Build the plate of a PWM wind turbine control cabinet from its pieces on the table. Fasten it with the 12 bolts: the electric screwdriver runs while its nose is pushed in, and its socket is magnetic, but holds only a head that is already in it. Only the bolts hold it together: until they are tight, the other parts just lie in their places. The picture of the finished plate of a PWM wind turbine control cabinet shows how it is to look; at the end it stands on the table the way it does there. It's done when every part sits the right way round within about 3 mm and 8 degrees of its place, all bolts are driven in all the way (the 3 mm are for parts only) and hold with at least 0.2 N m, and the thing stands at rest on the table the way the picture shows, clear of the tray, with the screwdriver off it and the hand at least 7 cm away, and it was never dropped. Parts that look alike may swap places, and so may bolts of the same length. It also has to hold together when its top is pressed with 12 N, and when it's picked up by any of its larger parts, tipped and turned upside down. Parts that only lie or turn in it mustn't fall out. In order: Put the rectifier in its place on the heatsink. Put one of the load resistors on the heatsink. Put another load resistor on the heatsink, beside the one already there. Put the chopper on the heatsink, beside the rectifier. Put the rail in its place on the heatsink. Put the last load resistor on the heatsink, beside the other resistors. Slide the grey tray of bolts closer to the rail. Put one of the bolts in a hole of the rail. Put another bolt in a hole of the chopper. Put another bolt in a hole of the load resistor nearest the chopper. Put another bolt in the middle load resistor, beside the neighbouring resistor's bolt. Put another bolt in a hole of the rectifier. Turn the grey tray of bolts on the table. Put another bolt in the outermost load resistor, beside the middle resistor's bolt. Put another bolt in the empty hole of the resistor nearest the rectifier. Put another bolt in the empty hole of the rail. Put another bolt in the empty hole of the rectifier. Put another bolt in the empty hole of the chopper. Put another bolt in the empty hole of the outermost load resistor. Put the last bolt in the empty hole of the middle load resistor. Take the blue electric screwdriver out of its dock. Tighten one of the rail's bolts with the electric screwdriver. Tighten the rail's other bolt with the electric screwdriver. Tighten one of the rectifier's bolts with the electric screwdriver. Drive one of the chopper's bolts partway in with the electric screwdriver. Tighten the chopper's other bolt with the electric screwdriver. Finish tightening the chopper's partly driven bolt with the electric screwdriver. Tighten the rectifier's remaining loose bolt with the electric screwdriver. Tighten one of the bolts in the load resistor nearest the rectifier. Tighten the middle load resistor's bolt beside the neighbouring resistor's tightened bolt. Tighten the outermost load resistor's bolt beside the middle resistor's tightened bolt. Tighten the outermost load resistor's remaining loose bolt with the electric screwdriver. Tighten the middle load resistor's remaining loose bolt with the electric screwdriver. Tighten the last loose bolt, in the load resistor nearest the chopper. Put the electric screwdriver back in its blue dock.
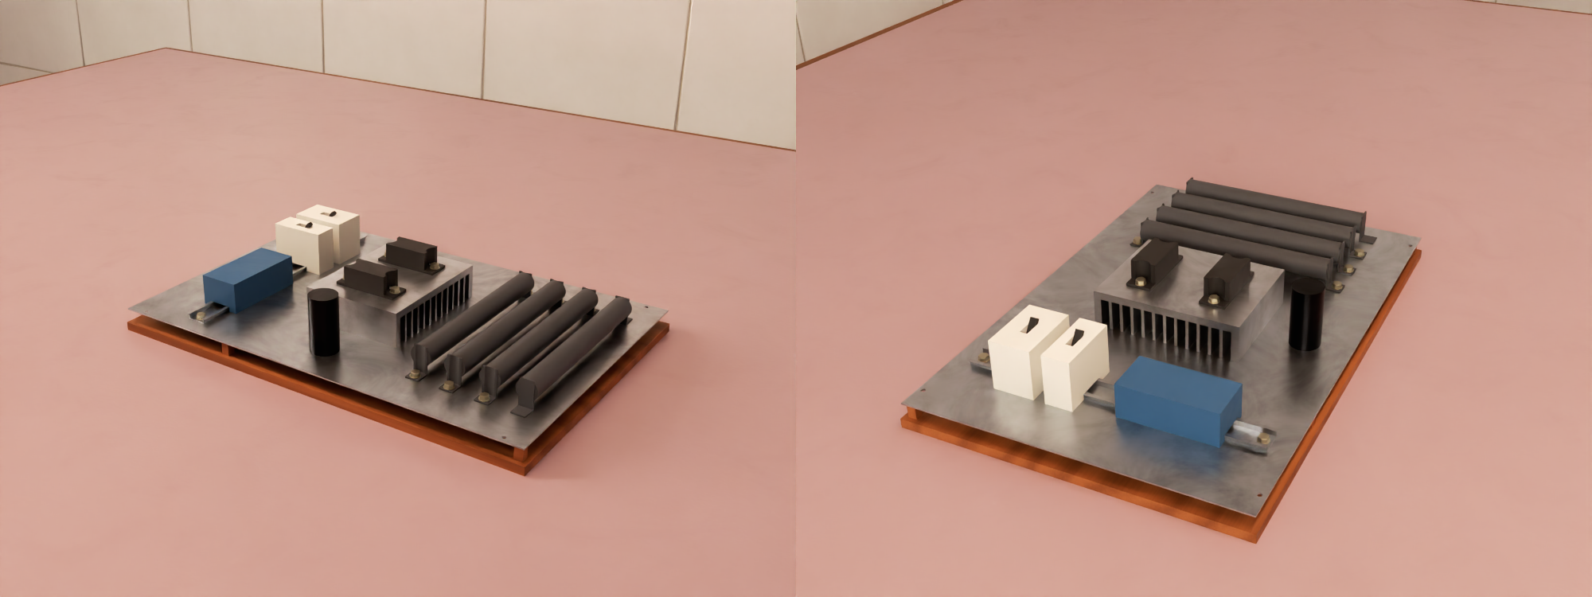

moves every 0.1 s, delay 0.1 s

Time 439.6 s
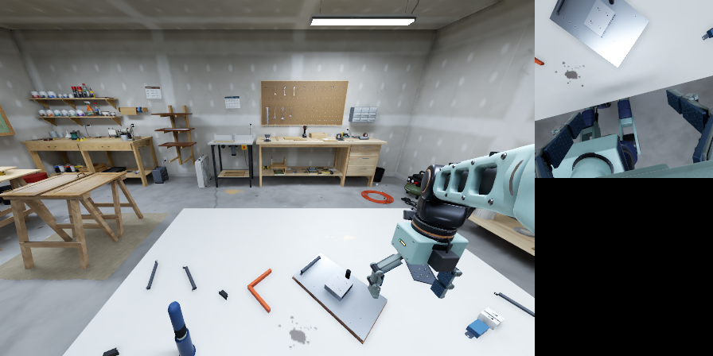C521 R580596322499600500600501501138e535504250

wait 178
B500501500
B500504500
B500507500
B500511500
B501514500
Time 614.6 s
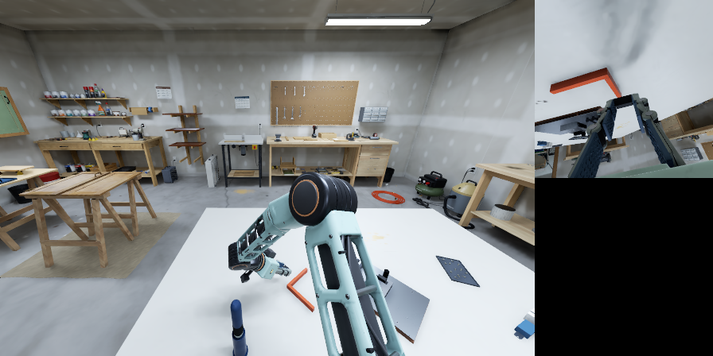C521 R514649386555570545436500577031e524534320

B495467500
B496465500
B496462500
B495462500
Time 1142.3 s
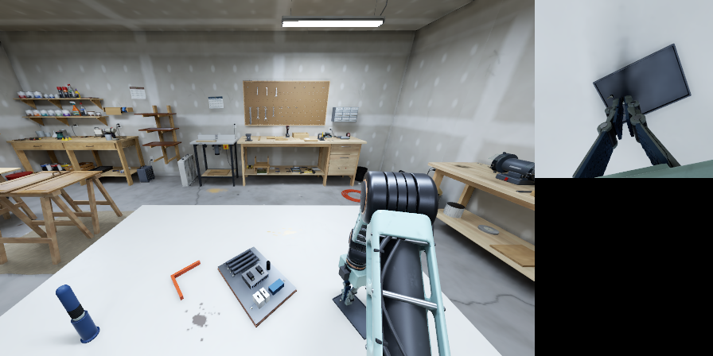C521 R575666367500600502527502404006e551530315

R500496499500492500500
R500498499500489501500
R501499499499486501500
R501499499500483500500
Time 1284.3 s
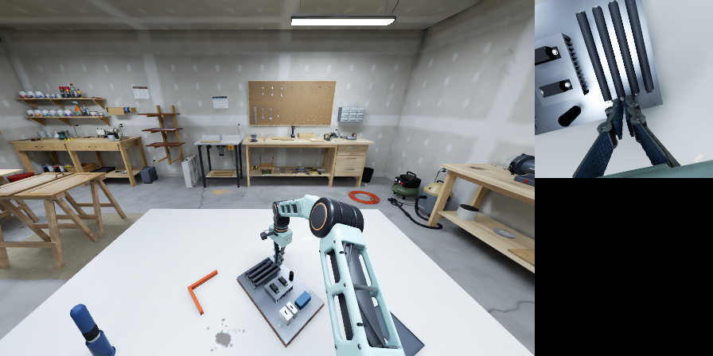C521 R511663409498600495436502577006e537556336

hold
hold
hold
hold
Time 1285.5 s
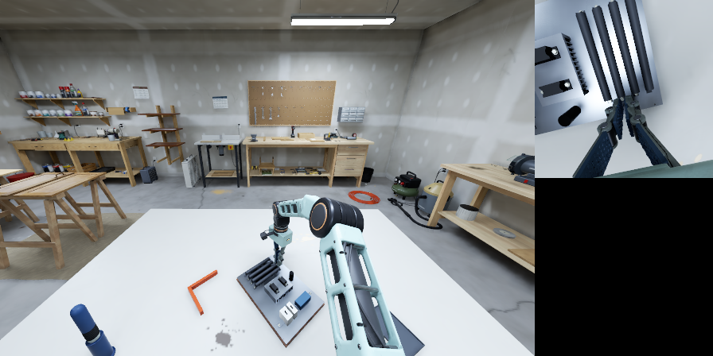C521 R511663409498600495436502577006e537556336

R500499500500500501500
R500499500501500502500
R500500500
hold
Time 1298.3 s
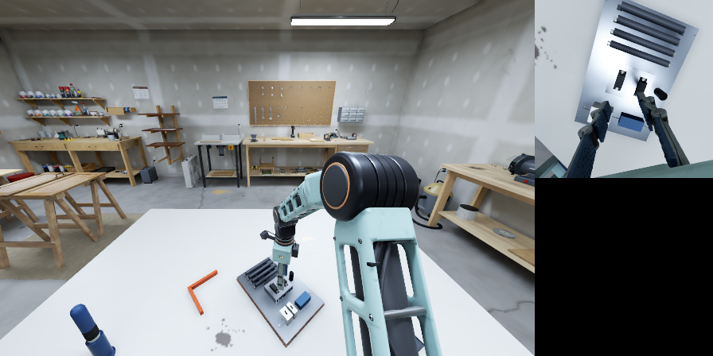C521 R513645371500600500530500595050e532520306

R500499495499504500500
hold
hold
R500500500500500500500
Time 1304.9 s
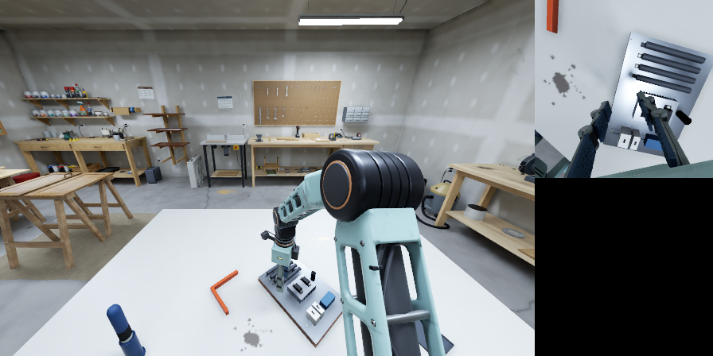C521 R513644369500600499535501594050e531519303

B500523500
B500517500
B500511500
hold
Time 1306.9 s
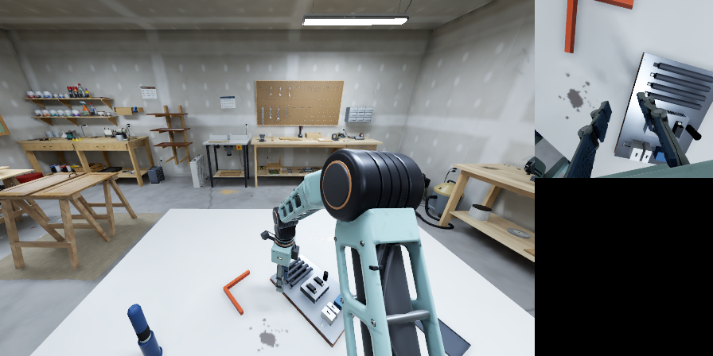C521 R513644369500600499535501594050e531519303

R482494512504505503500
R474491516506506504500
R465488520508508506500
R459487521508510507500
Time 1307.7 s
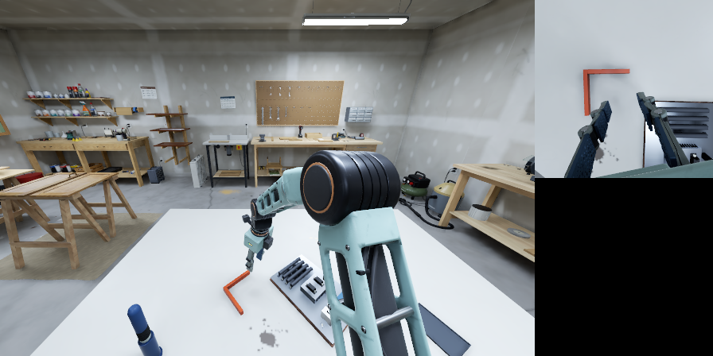C521 R484635383485597519557493582050e524519303

R451487508505510508500
R452487503504509507500
R451486499504509507500
R452486496503509506500
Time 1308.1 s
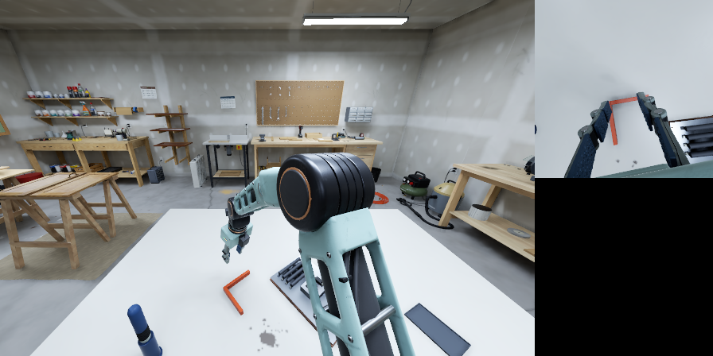C521 R462629385478594528569495572050e516519301

R453486491501509506500
R454487486500510505500
R455487481499510504500
R457487477498509504500
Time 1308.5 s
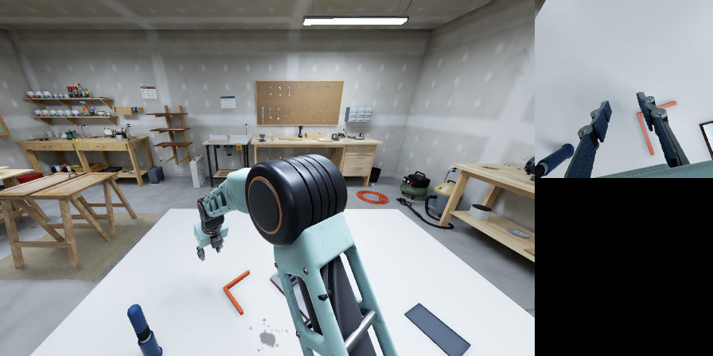C521 R442623380475591532579500561050e507519296

R459486474497510504500
R462485471496510503500
R466485467495510501500
R470484464493511500500
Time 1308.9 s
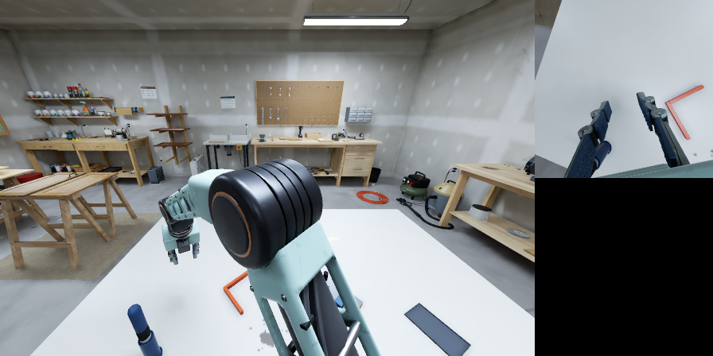C521 R424617367476592531588507548050e499519290

R475484462491512499500
R479484459490512498500
R484485457490512497500
R488483455489512497500
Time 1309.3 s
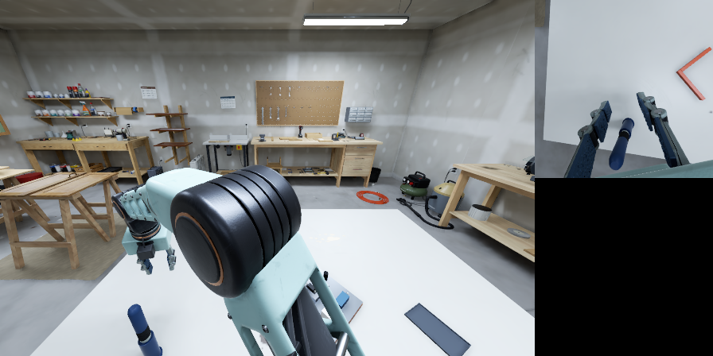C521 R413609347485597521596509527050e492520283

R493484458488512495500
R496485459487512494500
R498488465489511495500
R500489471491509495500
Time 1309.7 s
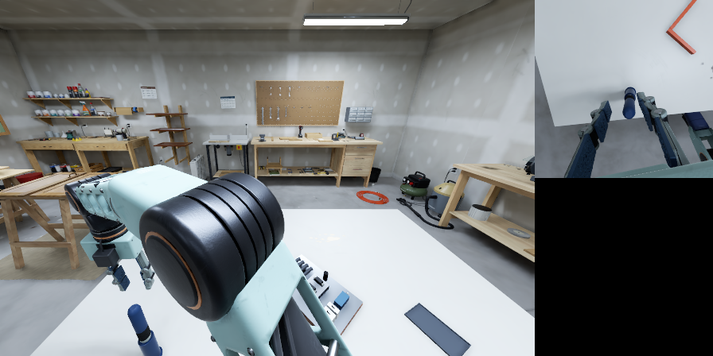C521 R411602331494599508599506510050e489521281

R500492480493506496500
R500496488496503497500
R500498495498501499500
R500499498
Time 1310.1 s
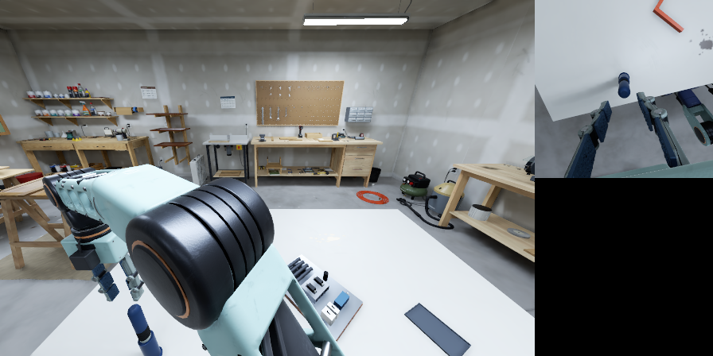C521 R411599323499600500600501501050e487522280

hold
hold
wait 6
R500502501
R501506502
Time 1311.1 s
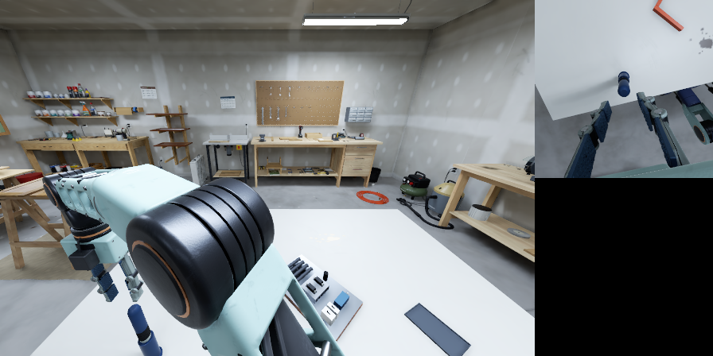C521 R411599323499600500600501501050e487522280

R501513502
R501521503
R500529503
R500535501
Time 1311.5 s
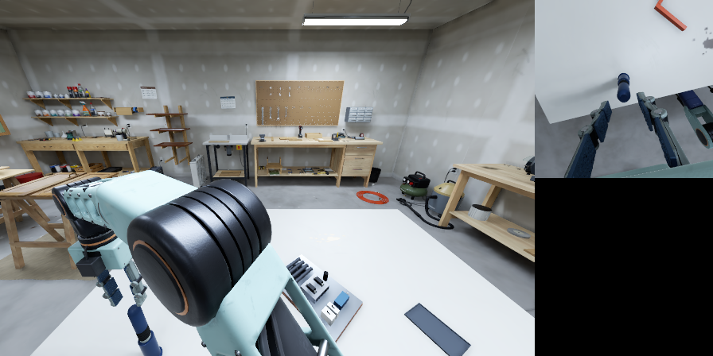C521 R411608324499600500600501501050e486523281

R500538500
R500537501
R500537501
R500536500
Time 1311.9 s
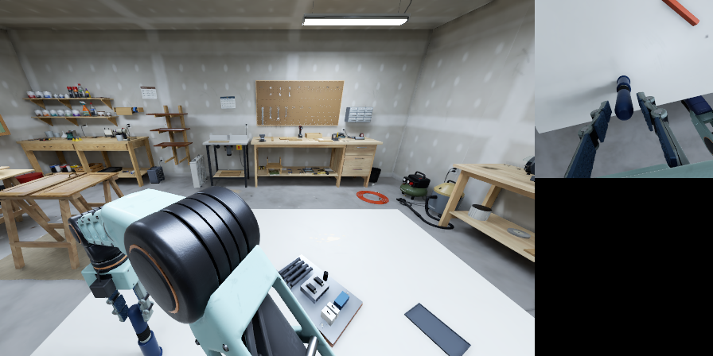C521 R411623325499600500600501501050e483525283

R500531499
R500524500
R500516500
R500509500
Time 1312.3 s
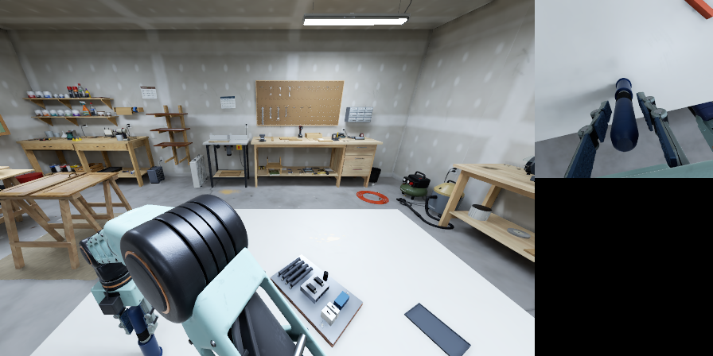C521 R411636324499600500600501501050e480529285

R501505500
hold
R500500500
R499500500500501500465
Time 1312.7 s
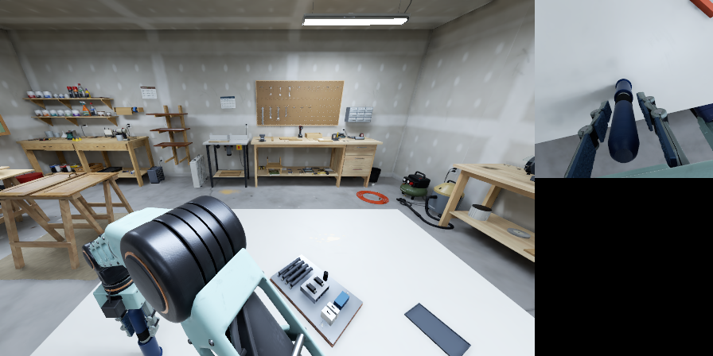C521 R412637324499600500600501501050e479529285

hold
R500500500500500500500
hold
hold
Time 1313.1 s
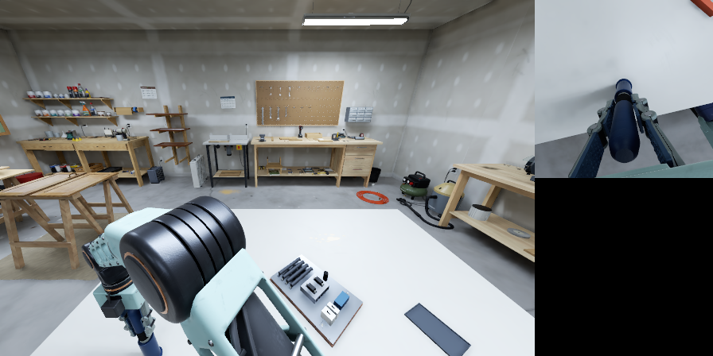C521 R411637324499600500600501501029e479530285

hold
hold
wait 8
R500496500e499496498
R500489500e499489498
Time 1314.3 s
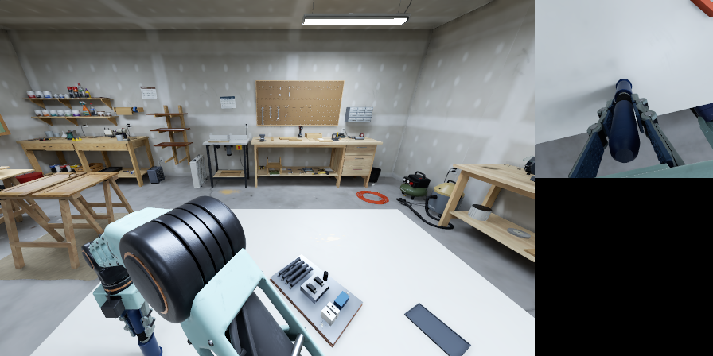C521 R411637324499600500600501501029e479530285

R500481500e499482499
R500475500e500477500
R500472500e500473500
R500468500e499469500
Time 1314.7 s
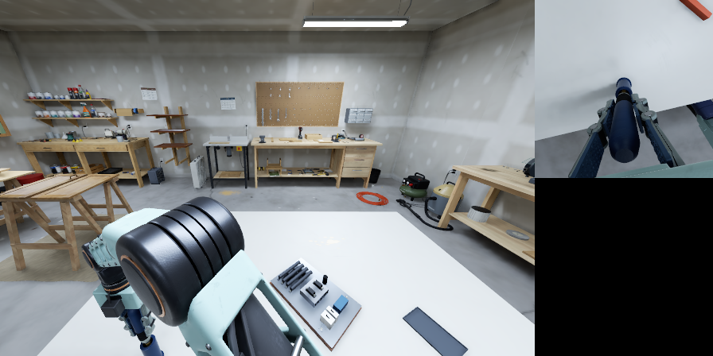C521 R411637324499600500600501501029e479529284

R500466500e499465500
R501467500e497462501
R500468500e496460503
R500471500e494461504
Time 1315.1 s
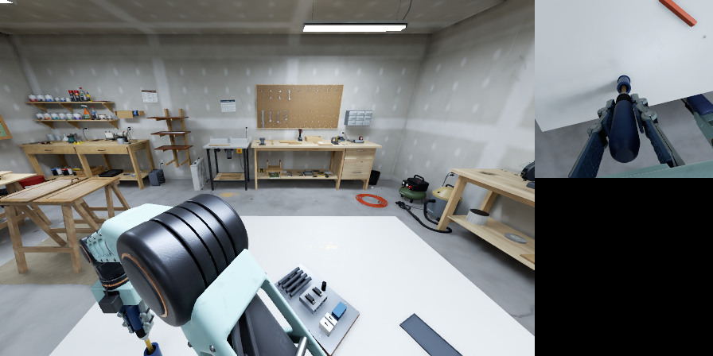C521 R412633324499600500600501501029e480528284

R500475500e493462504
R500480500e492466504
R500487500e492472504
R500494500e493481504
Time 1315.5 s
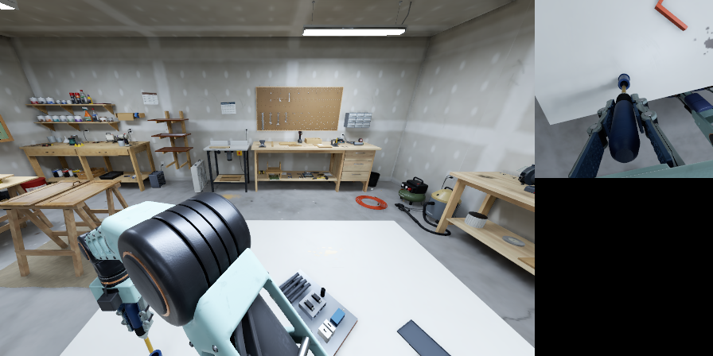C521 R411632324499600500600501501029e480527284

hold
hold
hold
hold
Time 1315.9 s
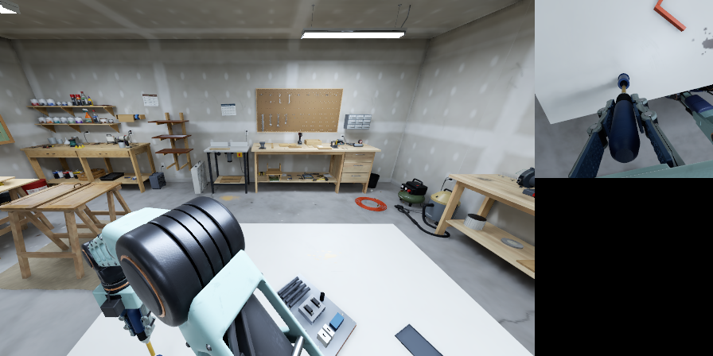C521 R412637324499600500600501501029e479529284

hold
hold
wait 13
R500498500
R500497500
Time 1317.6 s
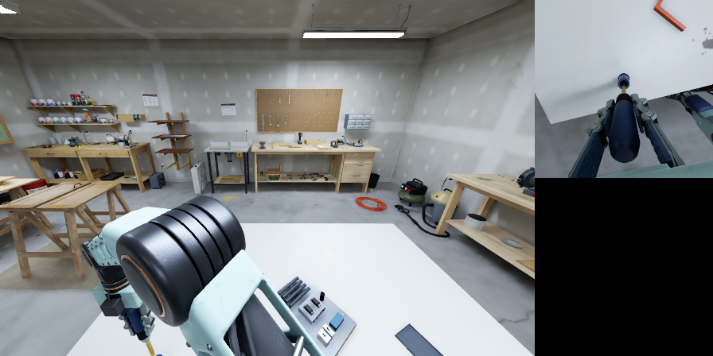C521 R411636324499600500600501501029e479529284

R500495500
R501494500
R503494500
R508494501
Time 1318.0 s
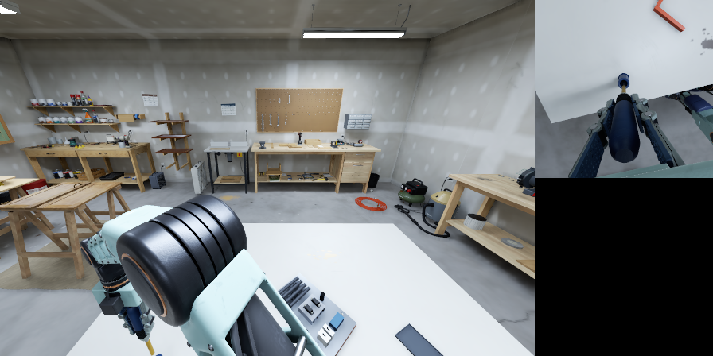C521 R412635324499600500600501501029e480529284

R518496503
R528499505
R538502506
R545505506
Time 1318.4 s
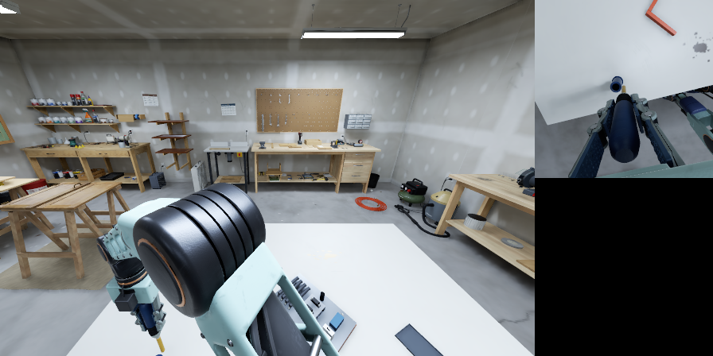C521 R421634326498600500600502501029e485525283

R549506507
R549505507
R550506507
R551506507
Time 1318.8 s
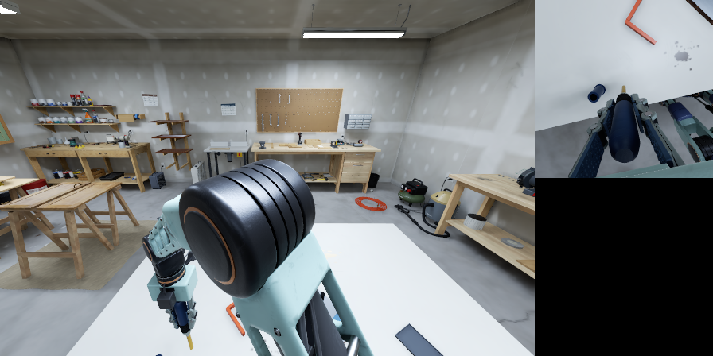C521 R442637329498600500600502501029e496518283

R550505506
R550504506
R550503506
R549502506
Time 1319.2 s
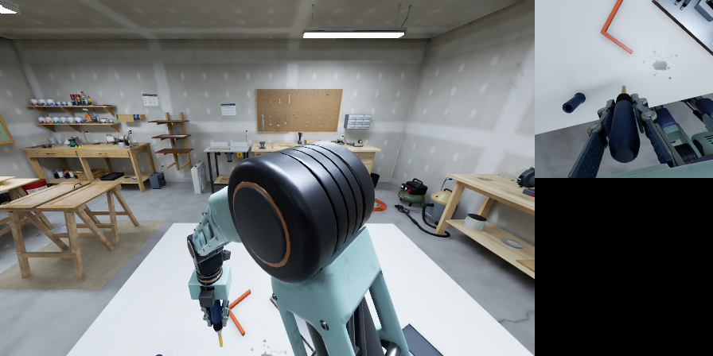C521 R465640333498600500600502501029e506513282

R549501506
R550500506
R551500506
R551500507
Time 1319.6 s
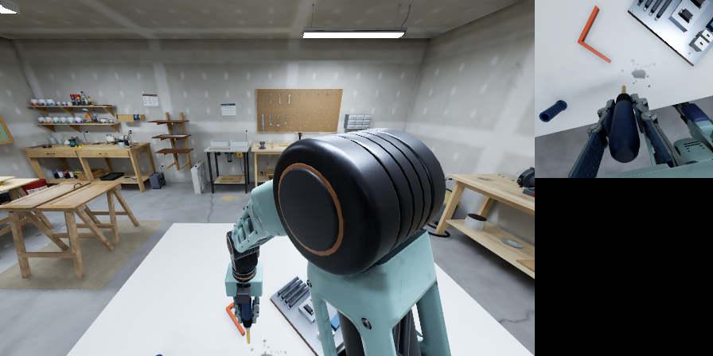C521 R487640336498600500600502501029e515510281

R550499507
R549499507
R550499507
R550499507
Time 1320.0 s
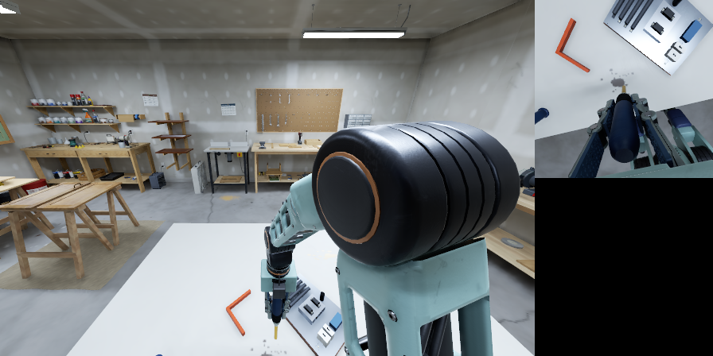C521 R509641339498600500600502501029e523509280

R550501507
R549506506
R545513506
R541520506
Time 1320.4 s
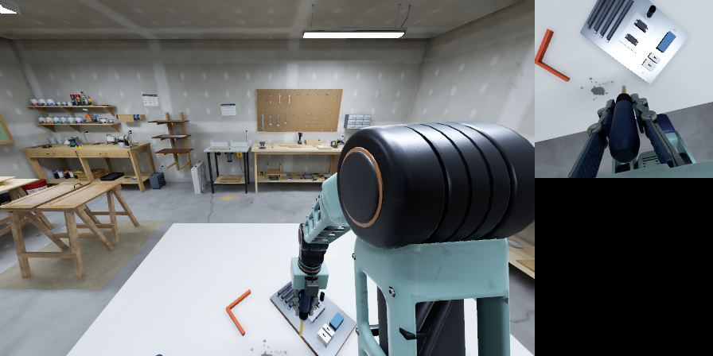C521 R531643342498600500600502501029e528509282

R532526505
R524529503
R515526502
R507521501
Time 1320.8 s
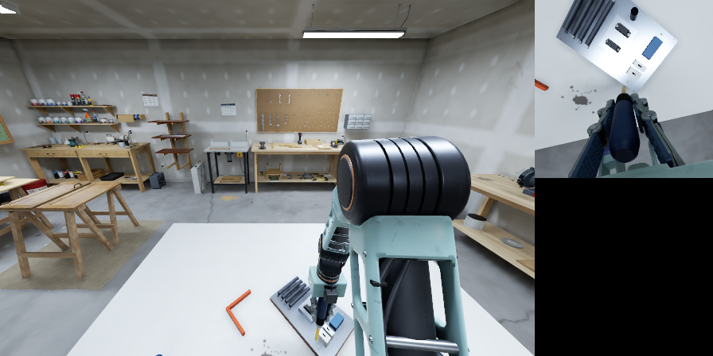C521 R544655344499600499600501501029e531513294

R503514500
R500508500
hold
hold
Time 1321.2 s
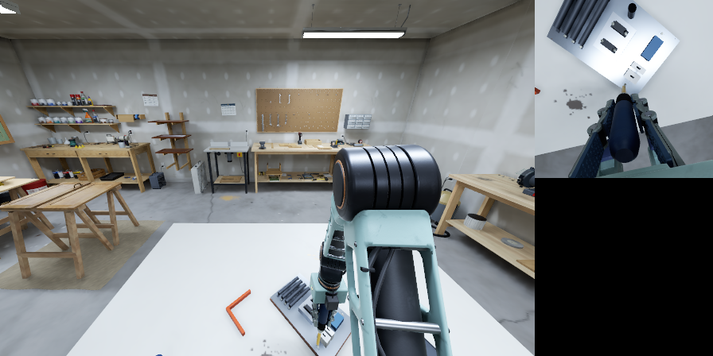C521 R545661345499600500600501501029e532517300

hold
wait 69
R501502500
R502508500
R502511500
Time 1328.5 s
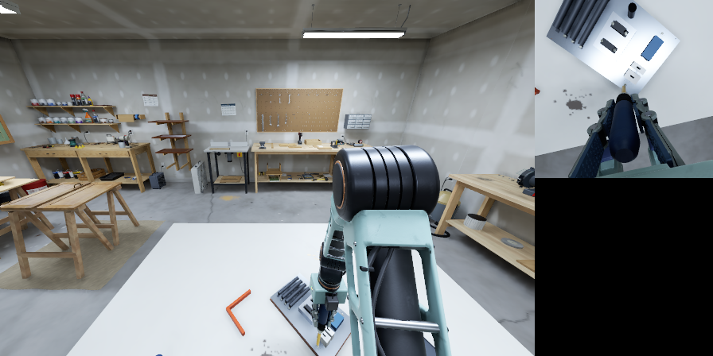C521 R545661345499600500600501501029e533517301

R503509501
R502505501
R501502501
hold
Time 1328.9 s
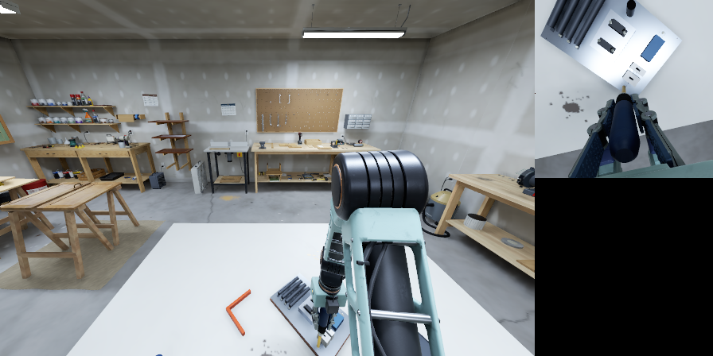C521 R546665345499600500600501501029e534519304

hold
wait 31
R501501500
R501503500
R500504500
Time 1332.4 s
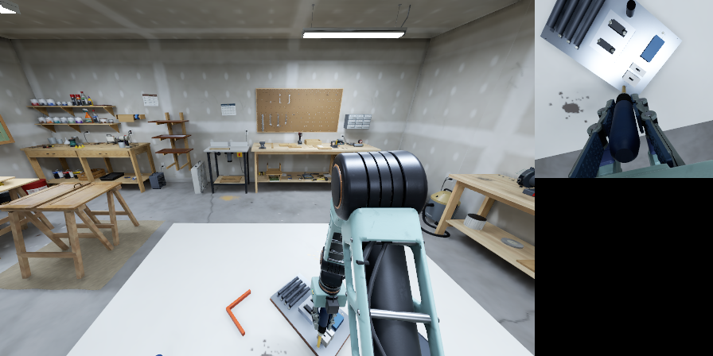C521 R546666345499600500600501501029e534520305

R499504500
R500503500
R500504500
hold
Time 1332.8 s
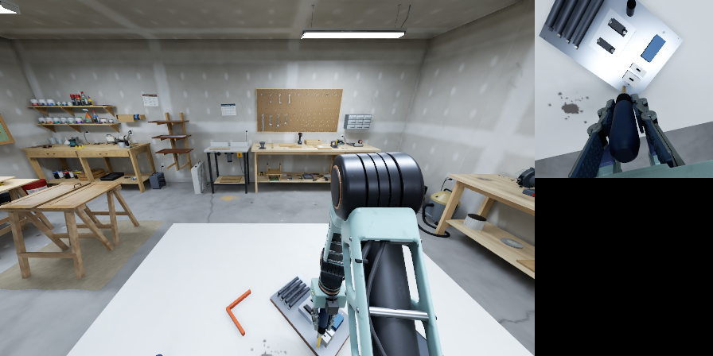C521 R546667345499600500600501501029e534520306

hold
R500503500
hold
R500504500
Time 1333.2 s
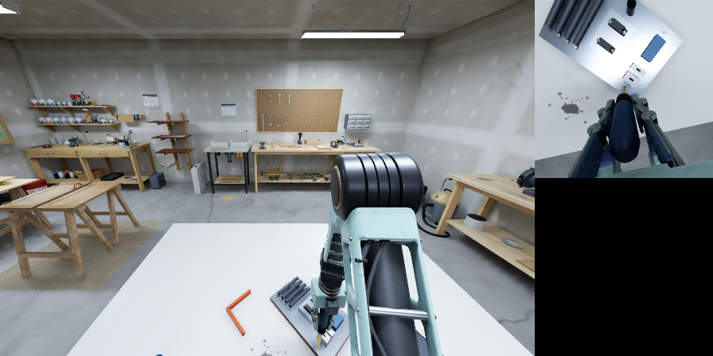C521 R546667345499600500600501501029e534521306

hold
hold
hold
R500504500
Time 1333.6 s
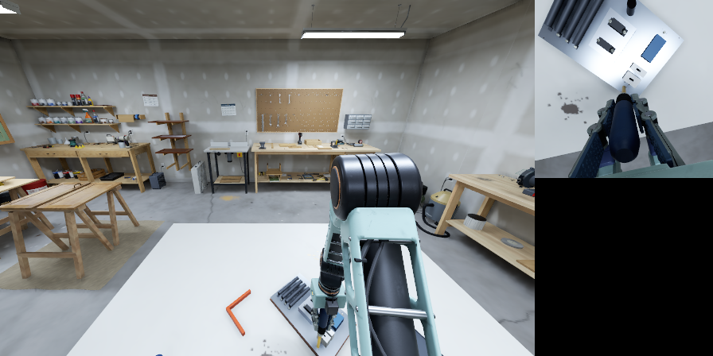C521 R546667345499600499600501501029e534521306

hold
hold
hold
hold
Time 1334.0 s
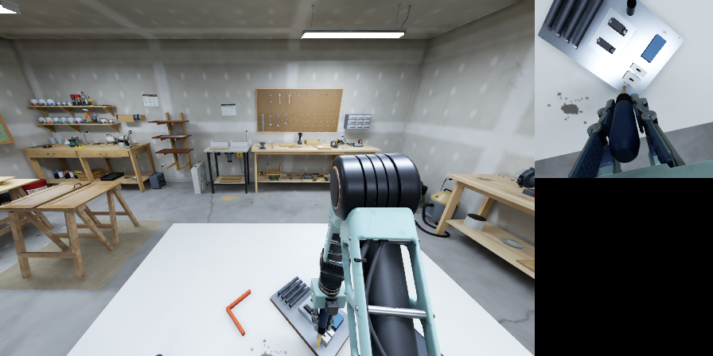C521 R546667345499600499600501501029e534521307

R500504500
hold
hold
hold
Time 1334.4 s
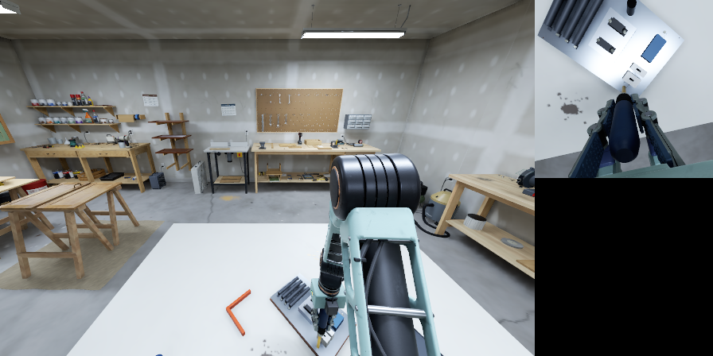C521 R546668345499600499600501501029e534521307

hold
R500504500
hold
hold
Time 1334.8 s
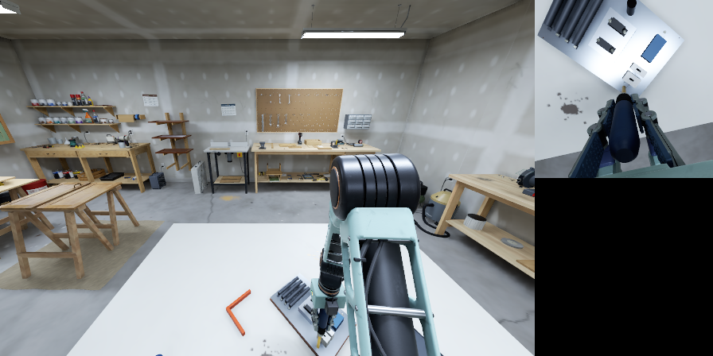C521 R546668346499600499600501501029e534521307

hold
R500504500
hold
hold
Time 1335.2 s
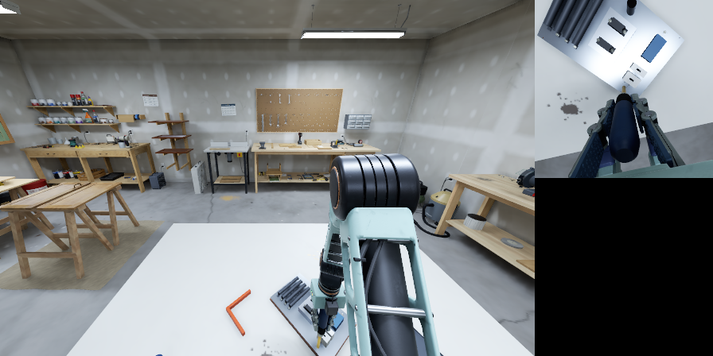C521 R546668346499600499600501501029e534521307

hold
hold
R500504500
hold
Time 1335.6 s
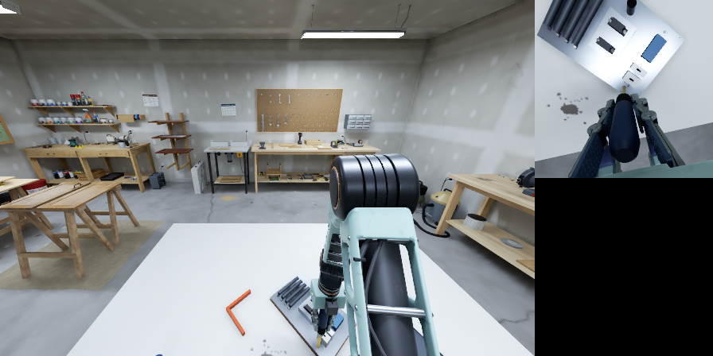C521 R546668346499600499600501501029e534521307

hold
hold
hold
R500504500
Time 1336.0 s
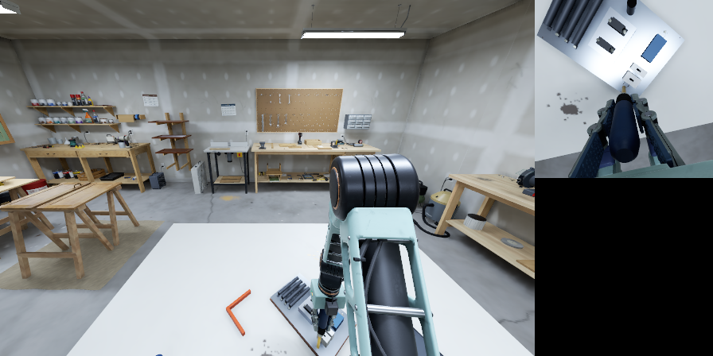C521 R546668346499600499600501501029e534521307

hold
hold
hold
hold
